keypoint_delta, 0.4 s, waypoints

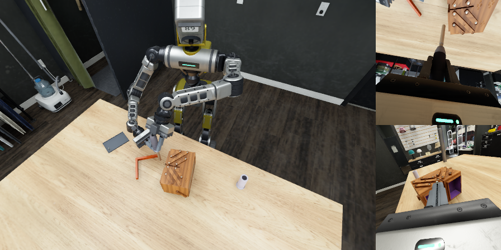R -202 830 504, 71 8 -70, -70 0 -71, 2. L -165 668 418, -30 83 -46, 84 0 -55, 29. Base. Camera 1000, -3 78 62, 100 3 0

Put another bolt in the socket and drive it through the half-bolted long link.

R500500500497500497503500504 L467491573489500505506500495 B500500500
